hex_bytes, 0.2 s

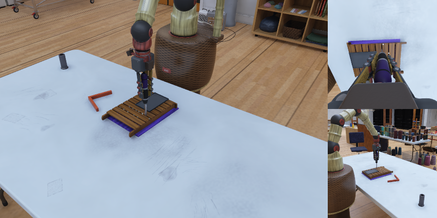R -86 660 1065, 0 100 -1, -65 0 -76, 29. Base. Camera 828, 0 58 82, 100 0 0

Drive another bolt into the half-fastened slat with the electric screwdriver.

800800800800800800FFF800800800
